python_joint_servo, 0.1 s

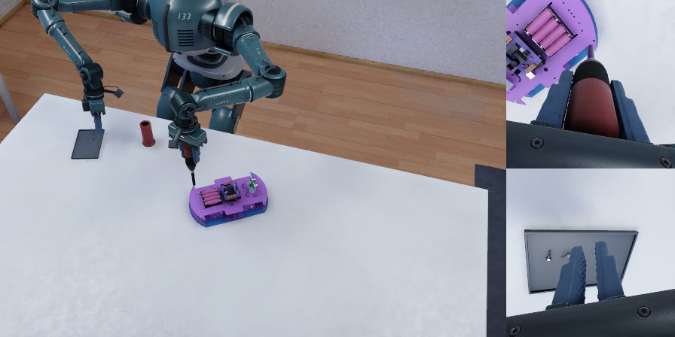R joints 105 35 -124 113 74 -51 -58, 461 -120 64, 29 13 -95, 58 77 28, 12. L joints 93 53 -84 85 91 -99 27, 514 323 192, -1 0 -100, -9 -100 0, 35. Torso joints 329. Base. Camera 1404 1029 1378, -59 -32 -74, -48 88 0
right.servo_j([1.833, 0.618, -2.167, 1.977, 1.284, -0.899, -1.012])
right.gripper.move(0.012)
left.servo_j([1.625, 0.921, -1.469, 1.478, 1.595, -1.721, 0.473])
left.gripper.move(0.035)
torso.move(0.329)
base.move(0.000, 0.000, 0.000)

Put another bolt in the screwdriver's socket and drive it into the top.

right.servo_j([1.826, 0.605, -2.146, 1.885, 1.520, -1.014, -1.007])
left.servo_j([1.627, 0.920, -1.469, 1.479, 1.595, -1.723, 0.475])
left.gripper.move(0.000)
